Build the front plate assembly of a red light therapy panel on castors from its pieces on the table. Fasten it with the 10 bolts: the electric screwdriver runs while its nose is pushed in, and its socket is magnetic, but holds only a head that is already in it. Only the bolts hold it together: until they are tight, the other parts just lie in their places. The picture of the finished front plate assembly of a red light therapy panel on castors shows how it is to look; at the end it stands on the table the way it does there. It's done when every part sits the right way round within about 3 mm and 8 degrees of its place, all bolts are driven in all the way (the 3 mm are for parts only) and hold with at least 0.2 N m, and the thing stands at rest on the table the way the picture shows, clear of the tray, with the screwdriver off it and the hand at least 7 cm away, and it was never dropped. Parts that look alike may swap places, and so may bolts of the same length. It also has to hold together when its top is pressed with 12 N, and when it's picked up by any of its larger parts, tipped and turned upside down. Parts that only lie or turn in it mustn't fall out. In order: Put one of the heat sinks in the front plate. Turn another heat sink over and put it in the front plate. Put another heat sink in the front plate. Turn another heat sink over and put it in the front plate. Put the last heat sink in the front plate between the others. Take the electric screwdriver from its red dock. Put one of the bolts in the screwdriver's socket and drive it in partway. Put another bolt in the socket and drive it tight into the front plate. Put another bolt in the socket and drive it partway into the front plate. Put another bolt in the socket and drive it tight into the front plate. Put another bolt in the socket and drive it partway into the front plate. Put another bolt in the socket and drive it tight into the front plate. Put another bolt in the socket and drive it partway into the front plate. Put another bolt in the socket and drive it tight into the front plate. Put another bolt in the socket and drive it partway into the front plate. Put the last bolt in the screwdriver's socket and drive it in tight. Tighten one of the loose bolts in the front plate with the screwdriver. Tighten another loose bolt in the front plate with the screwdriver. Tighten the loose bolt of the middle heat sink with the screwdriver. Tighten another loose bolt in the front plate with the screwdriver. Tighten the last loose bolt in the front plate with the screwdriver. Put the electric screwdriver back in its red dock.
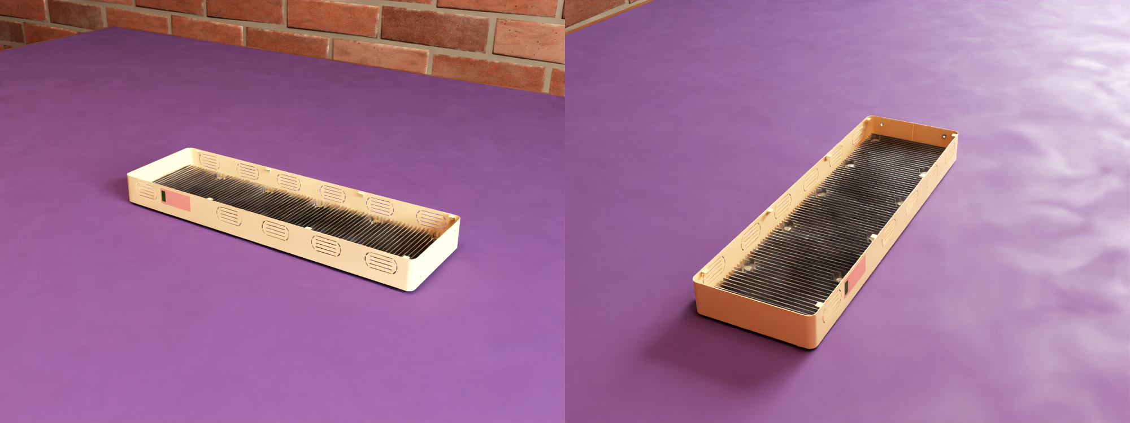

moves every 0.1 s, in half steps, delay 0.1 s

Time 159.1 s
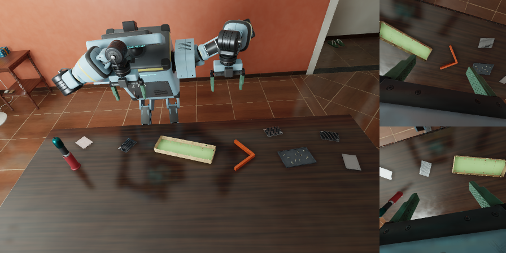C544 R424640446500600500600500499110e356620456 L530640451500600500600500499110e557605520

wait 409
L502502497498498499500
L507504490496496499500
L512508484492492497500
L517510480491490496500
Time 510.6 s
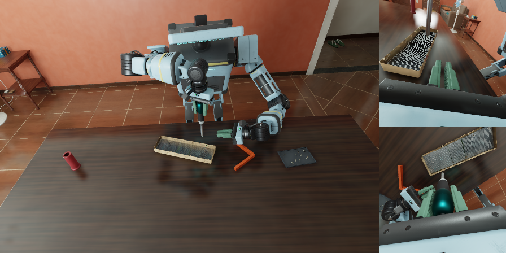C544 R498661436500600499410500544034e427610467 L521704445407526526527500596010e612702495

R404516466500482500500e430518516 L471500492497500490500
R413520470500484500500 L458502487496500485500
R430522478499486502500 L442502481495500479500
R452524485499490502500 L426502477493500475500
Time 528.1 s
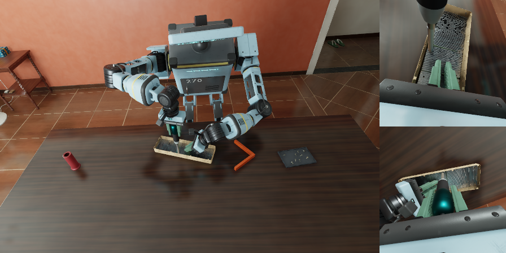C544 R469681426500600499404500527034e405624469 L479716432431570519527500596010e577688469

hold
hold
hold
R500498500
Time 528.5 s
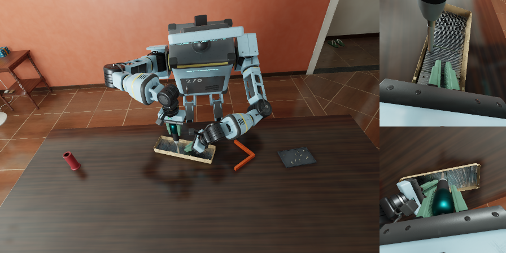C544 R470680426500600499404500527034e405624470 L479716432432570519527500596010e577688469

hold
hold
hold
hold
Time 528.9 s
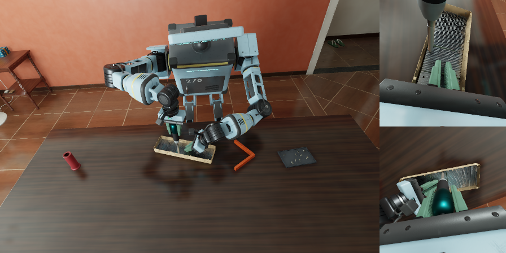C544 R470680426500600499404500527034e405624470 L479716432432570519527500596010e577688469

hold
hold
hold
hold
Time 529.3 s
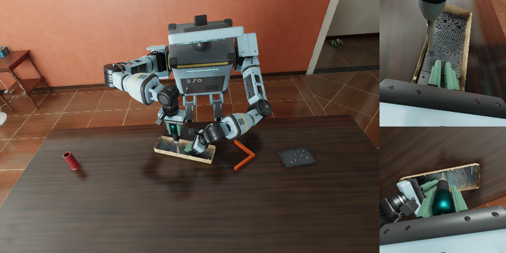C544 R470680426500600499404500527034e405624470 L479716432432570519527500596010e577688469

hold
hold
hold
hold
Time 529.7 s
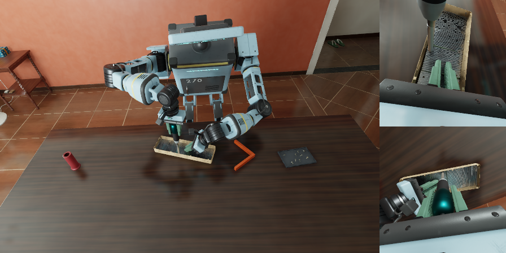C544 R470680426500600499404500527034e405624470 L479716432432570519527500596010e577688469

hold
hold
hold
hold
hold
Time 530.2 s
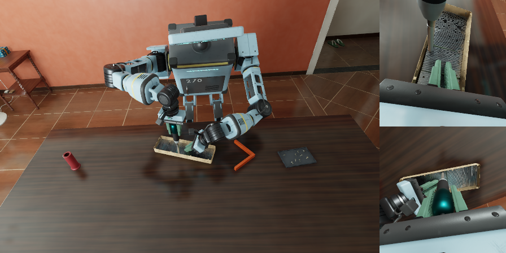C544 R470680426500600499404500527034e405624470 L479716432432570519527500596010e577688469

hold
hold
hold
hold
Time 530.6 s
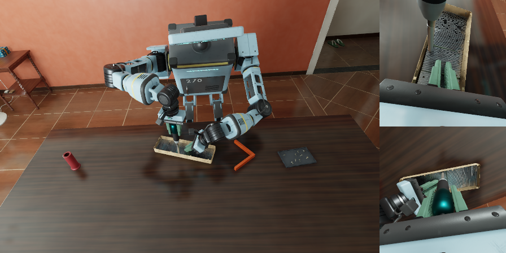C544 R470680426500600499404500527034e405624470 L479716432432570519527500596010e577688469

hold
hold
hold
hold
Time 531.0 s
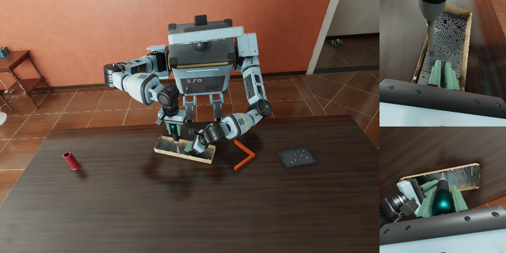C544 R470680426500600499404500527034e405624470 L479716432432570519527500596010e577688469

hold
hold
hold
hold
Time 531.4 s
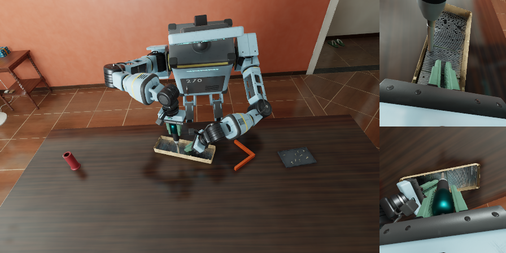C544 R470680426500600499404500527034e405624470 L479716432432570519527500596010e577688469

hold
hold
hold
hold
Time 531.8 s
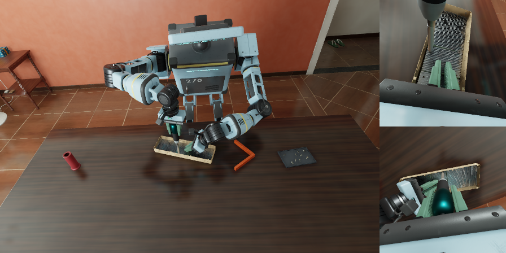C544 R470680426500600499404500527034e405624470 L479716432432570519527500596010e577688469

hold
hold
hold
hold
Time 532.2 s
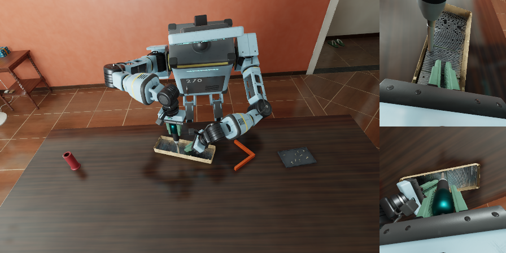C544 R470680426500600499404500527034e405624470 L479716432432570519527500596010e577688469

hold
hold
hold
hold
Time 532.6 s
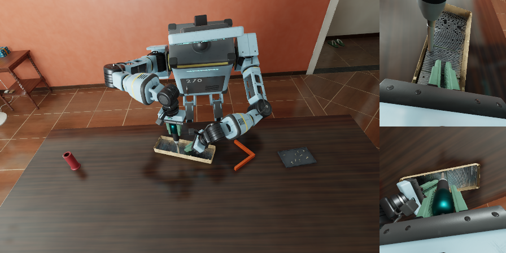C544 R470680426500600499404500527034e405624470 L479716432432570519527500596010e577688469

hold
hold
hold
hold
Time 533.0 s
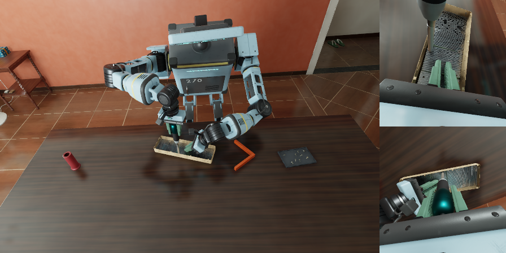C544 R470680426500600499404500527034e405624470 L479716432432570519527500596010e577688469

hold
hold
hold
hold
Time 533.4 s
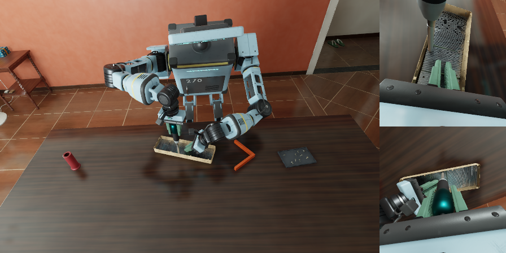C544 R470680426500600499404500527034e405624470 L479716432432570519527500596010e577688469

hold
hold
hold
hold
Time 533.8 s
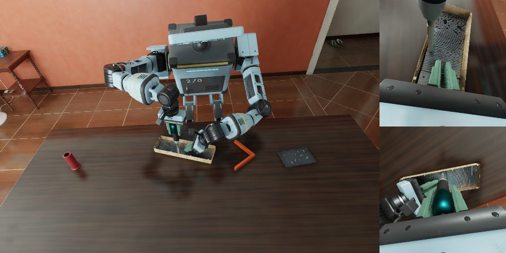C544 R470680426500600499404500527034e405624470 L479716432432570519527500596010e577688469

hold
hold
hold
hold
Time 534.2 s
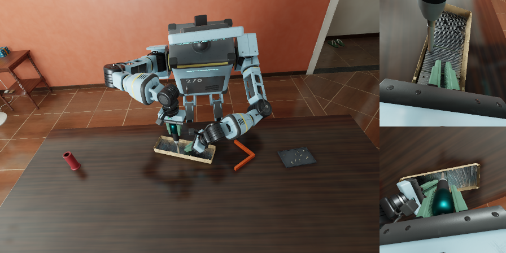C544 R470680426500600499404500527034e405624470 L479716432432570519527500596010e577688469

hold
hold
hold
hold
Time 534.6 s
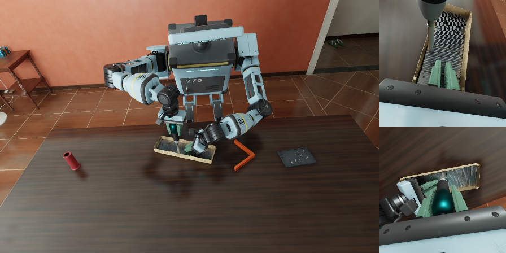C544 R470680426500600499404500527034e405624470 L479716432432570519527500596010e577688469

hold
hold
hold
hold
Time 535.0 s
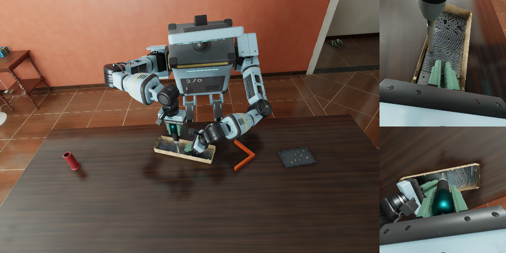C544 R470680426500600499404500527034e405624470 L479716432432570519527500596010e577688469

hold
hold
hold
hold
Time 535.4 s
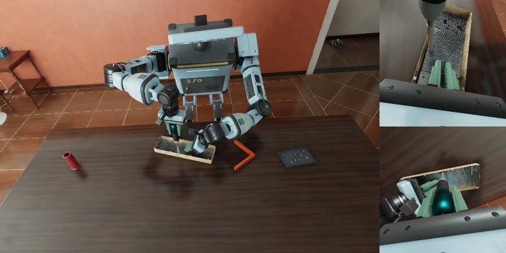C544 R470680426500600499404500527034e405624470 L479716432432570519527500596010e577688469

hold
hold
hold
hold
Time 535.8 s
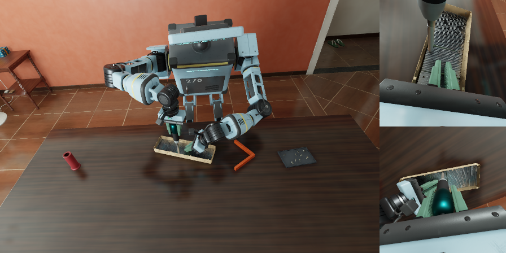C544 R470680426500600499404500527034e405624470 L479716432432570519527500596010e577688469

hold
hold
hold
L500504500
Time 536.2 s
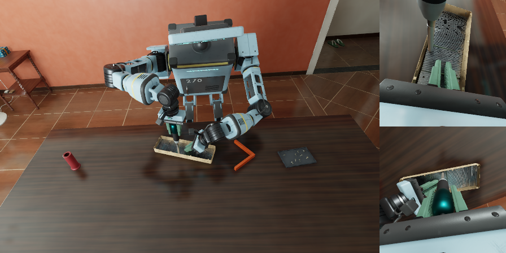C544 R470680426500600499404500527034e405624470 L479716432432570519527500596010e577688469

R498496499 L500498500
R498494499 L502492501
R500488500e500488503 L508480499504496498500
R502484501 L518470496509490494500
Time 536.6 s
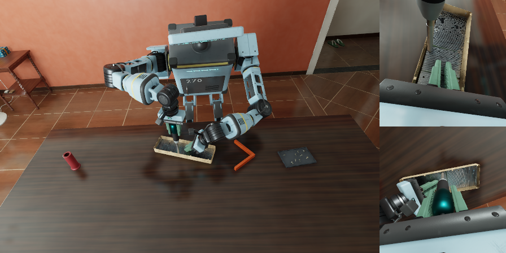C544 R469680426500600499404500527034e405624470 L479715432432571519527500596010e577688468

R502480501 L535468493517478490500
R500478503 L552474493525468486500
R505474503 L571478489534458480500
R509476504 L584480488540448474503
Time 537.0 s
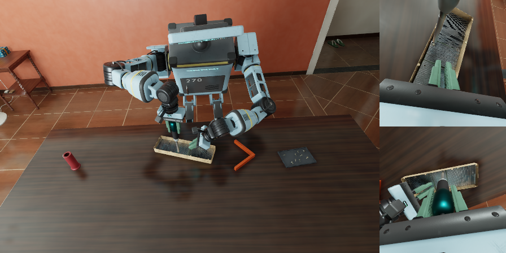C544 R469676426500600499404500527034e405621470 L487709431434573518511486598010e583684468

R518478505 L591482486543442474503
R525480510 L592484487542440476503
R529482511 L592486487539440476503
R532482513 L592484487537440475503
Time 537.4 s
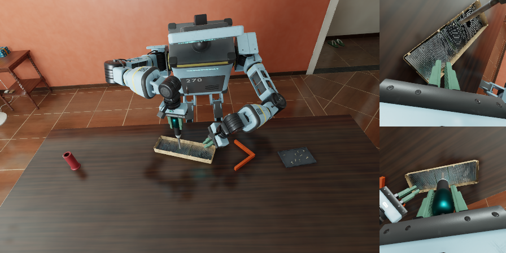C544 R473671428500600499404500527034e408619470 L506705428442580515466459584010e595679469

R534482514 L591486489537438475496
R535482513 L590486487536436477500
R535484513 L590486487533434477500
R535484513 L591486486532434476500
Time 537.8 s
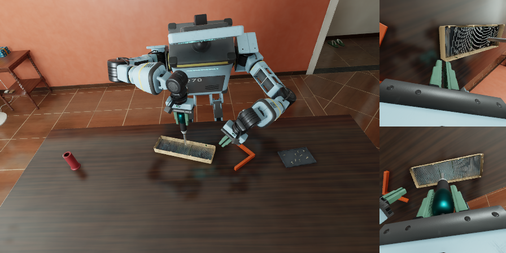C544 R480668431500600499404500527034e413616468 L526702425451586513425451545007e606674471

R535484513 L589486485529434476500
R535484513 L592488484528432478500
R535482513e528482498 L594492485527430480500
R535482513 L592500487524430480500
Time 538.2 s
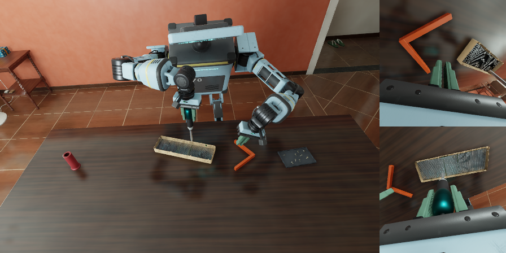C544 R488665433500600499404500527034e419614467 L547699422461591510408462489007e615668475

R537482514 L591508489522430479500
R537482514 L592516491519430479500
R535480513 L594516488518428481500
R535482513 L595516487515428482500
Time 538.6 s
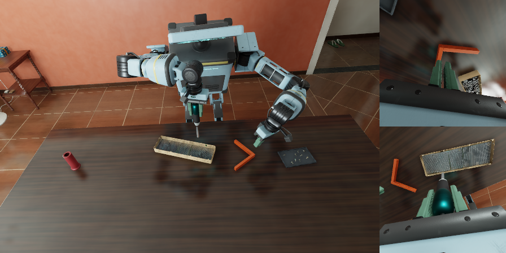C544 R496661436500600499404500527034e425611467 L567700419470595507424481438007e623664480

R535484513 L592516487513428482500
R535482513 L592516487513428482500
R537482514 L594516488512426484500
R536484515 L592514487509426484500
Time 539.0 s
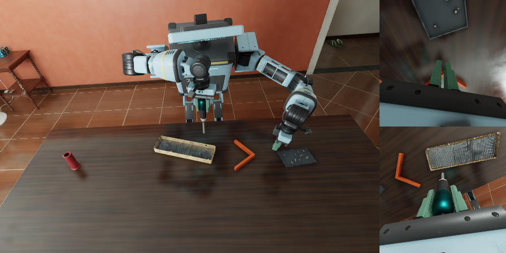C544 R504657439500600499404500527034e432609466 L588704416481598504468498405007e628663484

R534484514 L592516487507426483500
R535484513 L592516487504426483500
R534482511 L589518489502430484500
R535482513 L580520491500436486500
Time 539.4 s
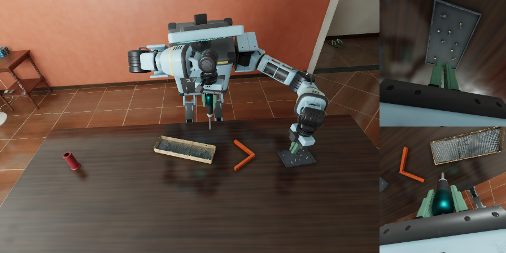C544 R512654442500600499404500527034e439607467 L609707413491600501525504403007e631662487

R531482512 L565520492500448490500
R526484511 L546520494500464493500
R520490507 L525518496501480496500
R512494504 L510514497500490497500
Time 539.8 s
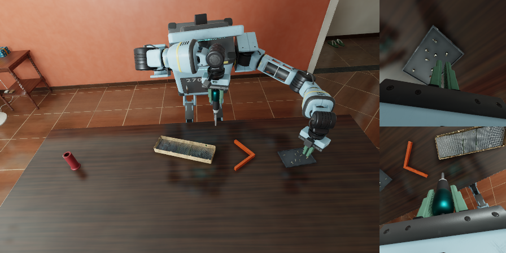C544 R519651445500600499404500527034e446605468 L623712411499600500561501420007e632662488

R506496502 L501508498
hold
hold
hold
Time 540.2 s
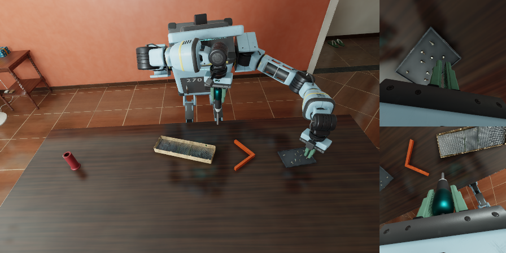C544 R521650445500600499404500527034e447605468 L624714411500600500564500423007e631663488

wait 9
L500504500500502500500
L499512502500508500500
L497516500500508500500
L497516500
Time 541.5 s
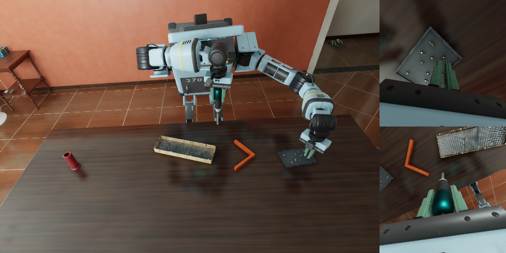C544 R521650445500600499404500527034e447605468 L624715411500600500562500422007e631663488

L499516502
L500514500
L500512500
L500510500
